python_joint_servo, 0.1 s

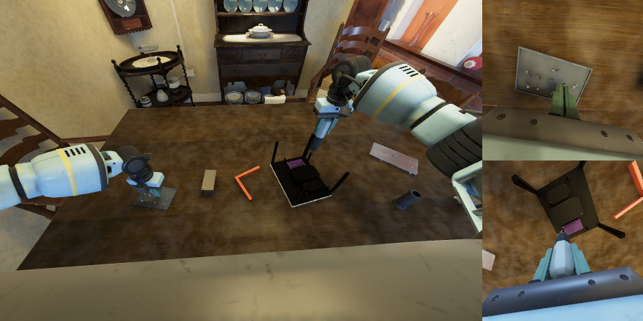R joints 99 39 -75 65 -100 96 -155, 600 -340 238, -1 0 -100, 0 100 0, 33. L joints 95 49 -108 91 81 -63 -145, 484 313 44, 0 0 -100, -17 -98 0, 2. Torso joints 474. Base. Camera 145 -5 630, 64 -4 -77, -6 -100 0
right.servo_j([1.721, 0.684, -1.300, 1.141, -1.752, 1.682, -2.709])
right.gripper.move(0.033)
left.servo_j([1.660, 0.857, -1.877, 1.581, 1.411, -1.107, -2.530])
left.gripper.move(0.002)
torso.move(0.474)
base.move(0.000, 0.000, 0.000)

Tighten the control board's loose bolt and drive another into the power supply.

right.servo_j([1.715, 0.680, -1.302, 1.136, -1.756, 1.674, -2.709])
right.gripper.move(0.022)
left.servo_j([1.659, 0.858, -1.878, 1.582, 1.410, -1.106, -2.530])
left.gripper.move(0.000)
